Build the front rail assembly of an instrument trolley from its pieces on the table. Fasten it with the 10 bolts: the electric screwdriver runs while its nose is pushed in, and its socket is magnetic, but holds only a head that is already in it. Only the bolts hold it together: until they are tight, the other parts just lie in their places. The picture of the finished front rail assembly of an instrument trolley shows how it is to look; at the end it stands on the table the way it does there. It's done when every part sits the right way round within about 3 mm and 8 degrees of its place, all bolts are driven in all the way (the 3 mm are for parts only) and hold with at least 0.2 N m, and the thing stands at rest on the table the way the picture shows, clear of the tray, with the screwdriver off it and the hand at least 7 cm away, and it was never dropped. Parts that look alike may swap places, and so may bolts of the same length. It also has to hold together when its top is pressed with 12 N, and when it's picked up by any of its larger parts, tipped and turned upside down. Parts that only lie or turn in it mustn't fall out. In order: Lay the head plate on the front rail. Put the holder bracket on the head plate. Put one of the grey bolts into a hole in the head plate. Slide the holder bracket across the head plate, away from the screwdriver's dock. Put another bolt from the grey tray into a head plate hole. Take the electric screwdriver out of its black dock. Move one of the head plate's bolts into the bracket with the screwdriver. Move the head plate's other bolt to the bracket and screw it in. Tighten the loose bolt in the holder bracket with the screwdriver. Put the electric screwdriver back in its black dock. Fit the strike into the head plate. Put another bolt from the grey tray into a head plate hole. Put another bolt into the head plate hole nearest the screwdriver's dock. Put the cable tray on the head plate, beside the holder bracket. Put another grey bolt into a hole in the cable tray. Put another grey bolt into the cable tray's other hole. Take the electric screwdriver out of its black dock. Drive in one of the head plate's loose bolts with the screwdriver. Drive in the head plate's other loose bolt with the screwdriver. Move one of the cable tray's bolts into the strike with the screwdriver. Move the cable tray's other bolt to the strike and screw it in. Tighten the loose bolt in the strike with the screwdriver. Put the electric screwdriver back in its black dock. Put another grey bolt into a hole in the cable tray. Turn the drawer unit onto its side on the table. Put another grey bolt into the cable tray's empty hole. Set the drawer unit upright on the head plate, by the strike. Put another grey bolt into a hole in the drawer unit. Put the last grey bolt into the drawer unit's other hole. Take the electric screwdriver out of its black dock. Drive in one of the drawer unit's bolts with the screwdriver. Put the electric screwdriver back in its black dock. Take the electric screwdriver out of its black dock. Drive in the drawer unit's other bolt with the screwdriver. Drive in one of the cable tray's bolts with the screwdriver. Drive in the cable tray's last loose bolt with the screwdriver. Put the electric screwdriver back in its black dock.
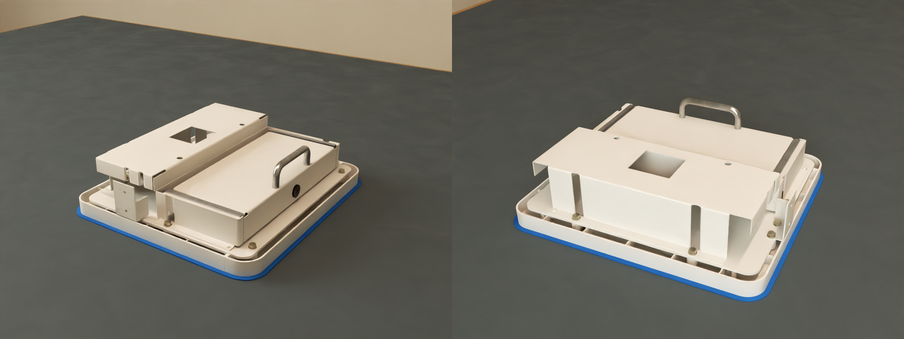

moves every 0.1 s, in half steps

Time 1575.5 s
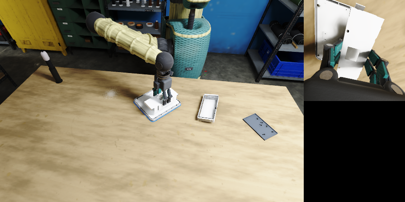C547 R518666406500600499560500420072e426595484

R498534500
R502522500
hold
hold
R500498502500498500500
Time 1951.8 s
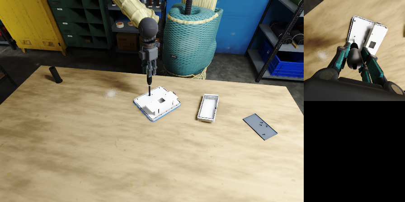C547 R501636427500600498560498420033e439552528

R500510502500498500500
hold
R500508502500500498500
hold
hold
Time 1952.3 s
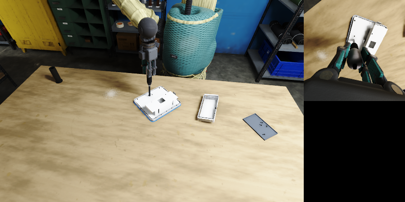C547 R500636428501600497561497421033e438553529

R502510502
hold
hold
hold
hold
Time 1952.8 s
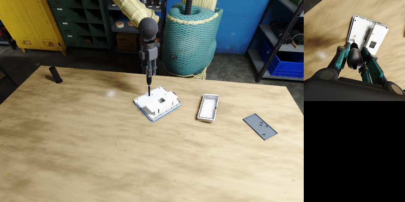C547 R500636428500600497561498421032e439552529

hold
R502510498
hold
R502512502
R504512500
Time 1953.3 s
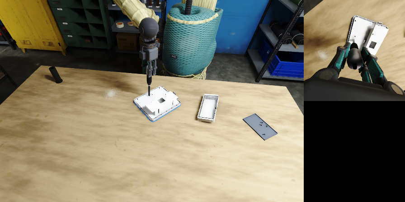C547 R501637428500600498561499421032e439552528

hold
R498512498
hold
R502514502
hold
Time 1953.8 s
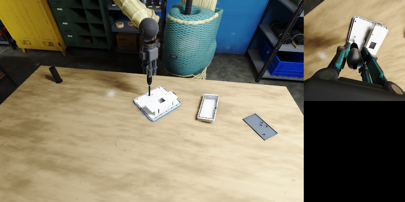C547 R501637428500600499561499421032e439552528

hold
hold
hold
hold
hold
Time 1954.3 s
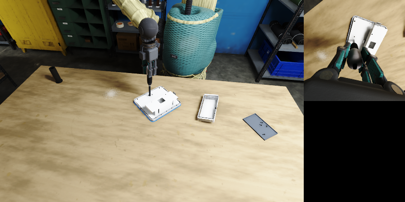C547 R501637427501600497561497421032e439553528

hold
hold
hold
hold
hold
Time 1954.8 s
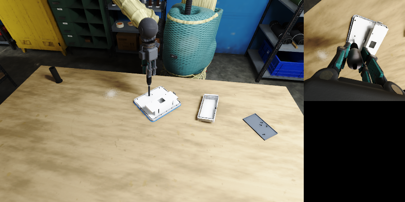C547 R500637428500600497561498421032e439552529

hold
hold
hold
hold
hold
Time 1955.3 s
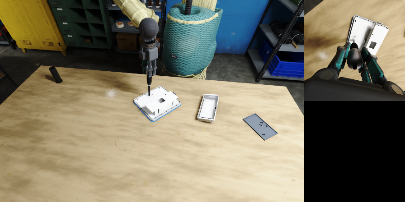C547 R501637428500600498561499421032e439552528

hold
hold
hold
hold
hold
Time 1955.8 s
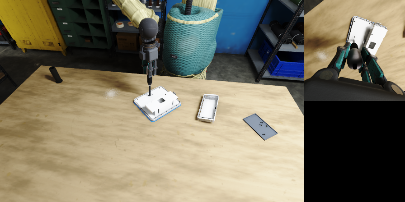C547 R501637427501600498561498421032e439553528

hold
R500508502
R502502500
R500496500e490506502
R498492500
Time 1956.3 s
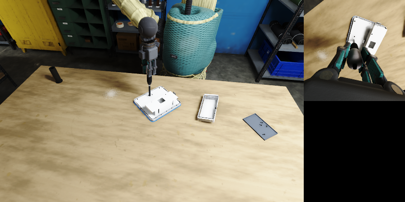C547 R501636428501600498561498421032e438553529

R500492500
R502488498
R500482498
R502480500
R506484506
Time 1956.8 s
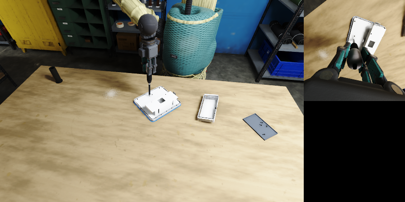C547 R501632428501600498561498421032e438552529

R509488512
R508492510
hold
R500498500
hold
hold
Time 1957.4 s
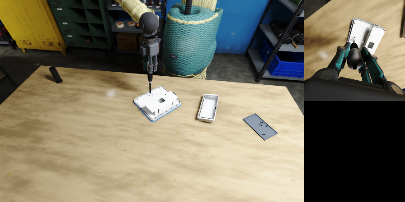C547 R502631429501600498561498421032e439551530

hold
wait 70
R498502498
R496510494
R496514492
R496512494
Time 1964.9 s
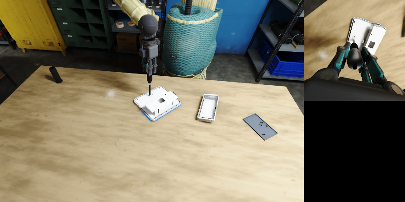C547 R501634428501600498561498421032e438552529

R498508498
R500504500
R500504500
hold
R500502502
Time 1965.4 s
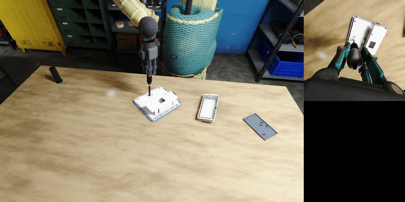C547 R501635428501600498561498421032e438552529

R502502502
R502504502
R500506502
R500508502
R500510500
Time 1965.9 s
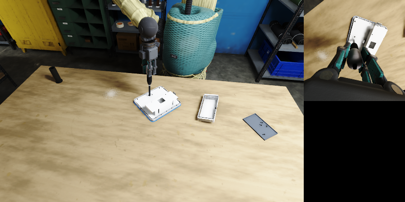C547 R501636428501600497561497421032e438552529

R500510500
hold
hold
hold
R500506500
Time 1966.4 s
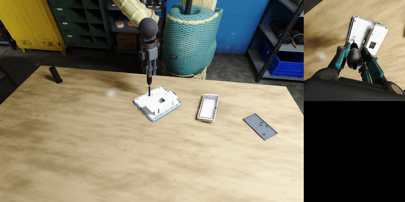C547 R501637428500600497561497421032e438553529

hold
hold
hold
R500506500
hold
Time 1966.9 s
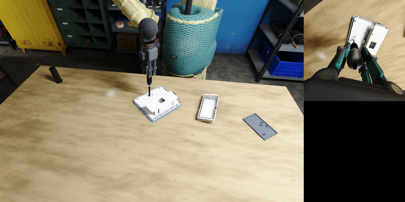C547 R501637428501600497561498421032e438553529

hold
R502506500
hold
R500506500
hold
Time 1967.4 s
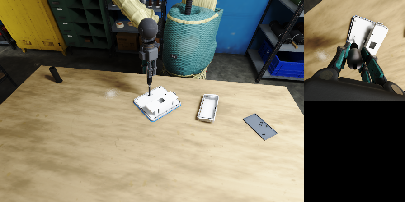C547 R501637428501600498561498421032e438553529

R500506500
hold
hold
hold
R502506502
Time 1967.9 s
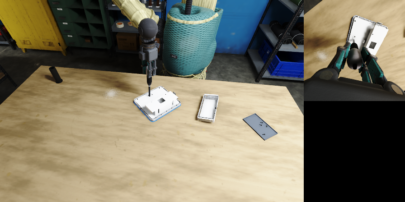C547 R501637428501600498561498421032e438553528

hold
hold
hold
hold
hold
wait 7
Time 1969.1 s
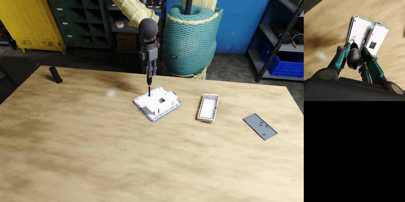C547 R501637428500600497561498421032e438553529

hold
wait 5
R500496500
R500474498
R500464496e502498504
R502472498
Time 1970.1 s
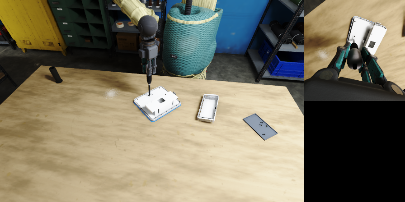C547 R501633428501600498561498421032e438552529

hold
hold
hold
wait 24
R500496500
hold
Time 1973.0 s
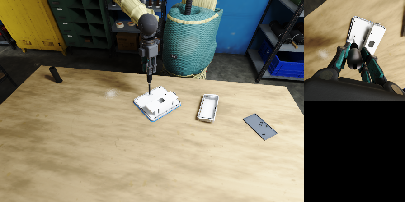C547 R501632427501600498561498421032e438552529

hold
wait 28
R500492500
R500476500
R492464502498504502500
R471460511492512508500
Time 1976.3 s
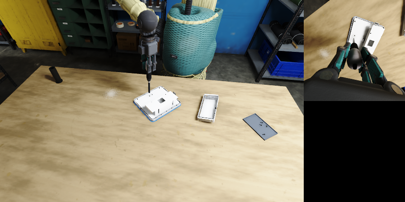C547 R500628427500600497560498420032e439551531

R453466518485520511500
R445478523483526515500
R441488523483528517500e503474560
R441494523483528517500
R439494525485528517500
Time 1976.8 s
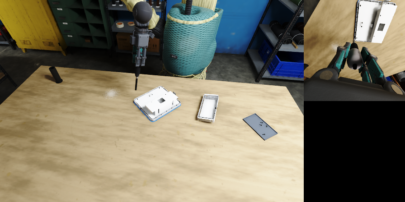C547 R485623433485598484541491409032e440543547

R439490525485528519500
R437488525487528521500
R433488527487528521500e522476541
R429488529489528522500
R420490532489528522500
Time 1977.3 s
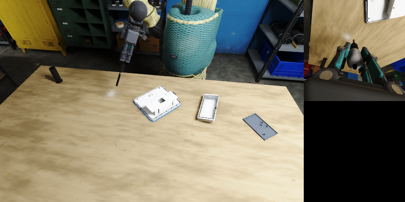C547 R466621440462590479518485403032e445537560

R416486534491526522500e516482539
R410482538493524522500e504490538
R404484538493522520500e470514537
R402486537495518518500e456526538
R400490535497512514500
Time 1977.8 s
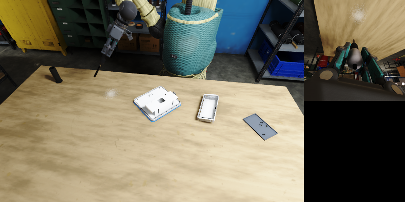C547 R441618449443580482500478402032e441537571

R404486534498508510500e470520547
R404480532
R399480529500498500500
R399482527502494498500e455540554
R401486527502494494500
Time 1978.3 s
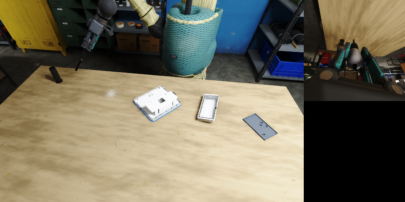C547 R414614458441579482500478402032e431545585

R403488523504492490500
R405488520505492488500e458546536
R407486520505492486500
R403482521507492482500
R405478520509494480500e468536504
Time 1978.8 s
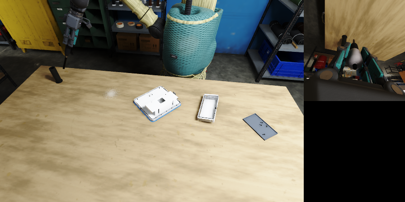C547 R387610464455587482504483402032e420558594

R407478514509498478500
R405482512509502476500
R405486510509504474500
R407488510509508474500e478524447
R408486508509512472500
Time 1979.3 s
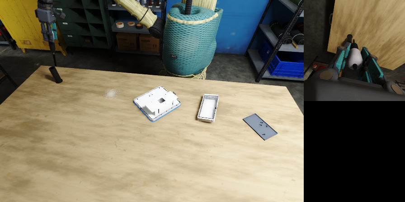C547 R361606467478597492499491400032e413565585

R408486508507514472500e490512421
R412486506507514474500
R430494505505512482500
R460512502502508492500
R488516503
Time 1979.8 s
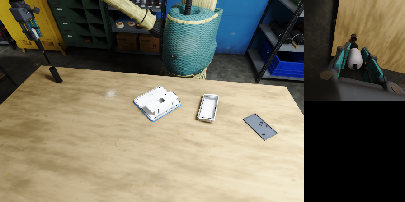C547 R340606468499600498487498401032e410570566

R502506502500500500500
hold
hold
hold
hold
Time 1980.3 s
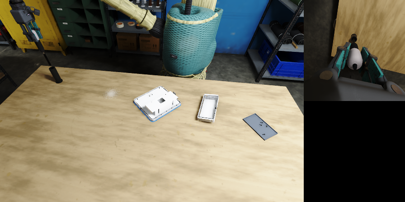C547 R340607468500600498487498401032e409570566

hold
hold
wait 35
R502506498
R502520498
R502536498
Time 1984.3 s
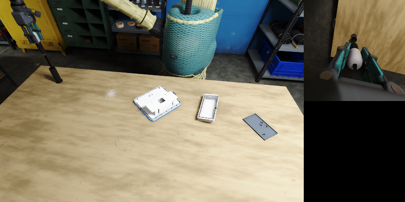C547 R340611468499600498487498401032e409571567

R500546500
R500554500
R500556500
R502556500e485520515
R504550500
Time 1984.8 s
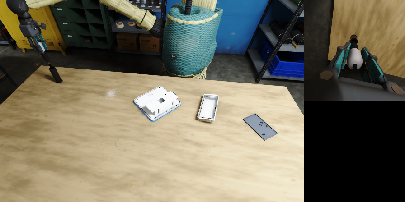C547 R340626468499600498487498401032e406575570

R504542500
R504532500
R504526500
R502524502
R502520502
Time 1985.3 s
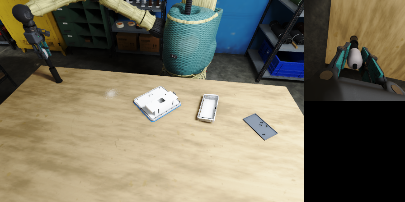C547 R340636468500600498487498401032e404578572

R502514500
R502508500
R502504498
R502504498
R502506500
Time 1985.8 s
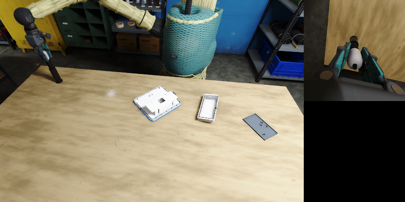C547 R340639468500600498487498401032e403579572

R502502500500500502500
hold
hold
hold
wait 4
R502500500500500502523
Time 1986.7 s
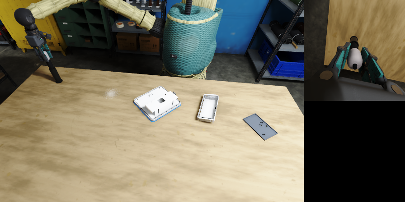C547 R340639468499600498487498401033e403579572

hold
hold
hold
hold
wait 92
R502488498
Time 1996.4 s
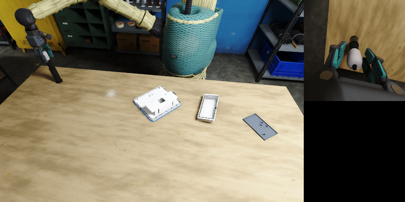C547 R340639468499600498487498401056e403579573

R504472498e502498498
R504450500
R502432502
R502418500
R502416498
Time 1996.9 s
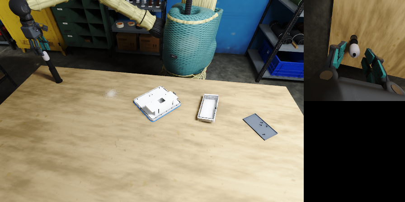C547 R341625468499600498487498401056e406575571

R500428496
R500450496
R502474498
R502490500
hold
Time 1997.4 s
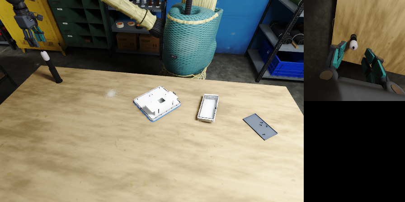C547 R341613468499600498487498401056e409571568

hold
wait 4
B500500499
R500498506 B500500494
R493498522500504500500e493508518 B500500486
R484498543500506500500 B500500478
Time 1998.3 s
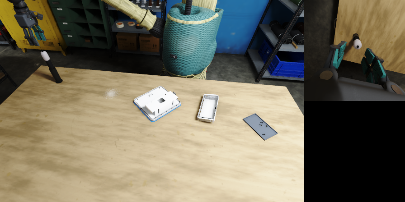C547 R338613474499600499484498401056e408572572

R479500557500506500500 B500500469
R483498561500506500500 B500500460
R487496563500508500500 B500500453
R487498563500508500500 B500500446
R491498558500506500500 B500500440
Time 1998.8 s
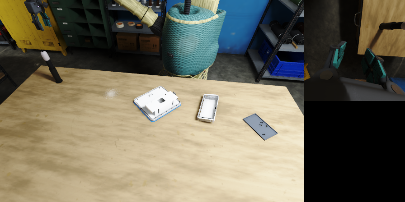C547 R324614529498600499463498407056e413573610

R495498556500506500500 B500500433
R500496550500506500500 B500500428
R504496544500506500500e504512534 B500500424
R506498536500504500500 B500500422
R507498526500502500500 B500500420
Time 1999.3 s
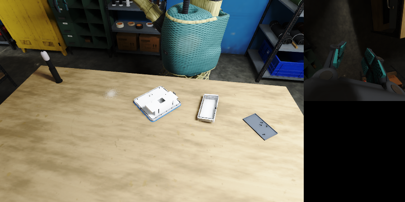C547 R326614611498600499435498424056e435576662

R505496518500502500500 B500500418
R505496512502502500500 B500500418
R506498506502502500500 B500500418
R504498498 B500500420
R498498490 B500500423
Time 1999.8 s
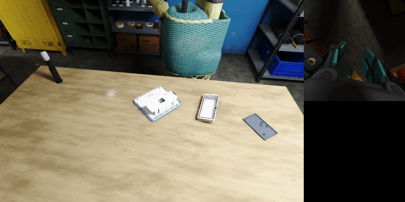C547 R354614687498600499414498449056e473576701

R493498484500498500500 B500500426
R487498477 B500500430
R483496473502496500500 B500500436
R478496467502494500500 B500500442
R472498463 B500500448
